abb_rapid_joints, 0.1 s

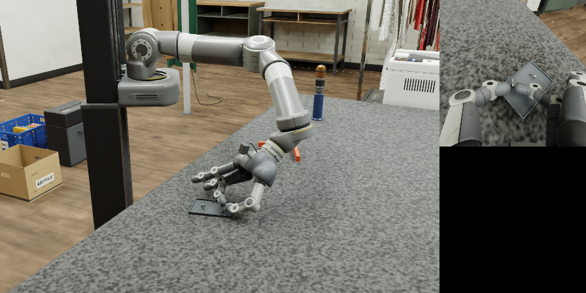R joints 13 89 -70 78 12 70 152, 281 -583 780, -69 -31 -66, -49 86 10, 7, tips 0 -17 158, 30 117 164, 0 14 160, -30 125 156. Torso joints 705. Base. Camera 195 -1605 1339, 7 93 -36, 100 -7 0
MoveAbsJ [13.0,88.8,-70.4,77.7,12.4,70.3,152.1], vmax, fine, tool0;
g_MoveTo 7.5;
Set_thumb [0.0,-16.6,157.7];
Set_index [30.3,116.8,163.7];
Set_middle [0.0,14.2,160.2];
Set_ring [-30.3,125.2,156.4];
Set_torso [705.2];
Set_base [0.0,0.0,0.0];

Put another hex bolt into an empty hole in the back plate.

MoveAbsJ [13.0,89.5,-70.3,77.9,13.0,69.4,152.8], vmax, fine, tool0;
g_MoveTo 7.6;
Set_thumb [0.0,-16.1,157.6];
Set_index [30.3,122.1,158.5];
Set_middle [0.0,14.0,160.1];
Set_ring [-30.3,125.8,156.1];
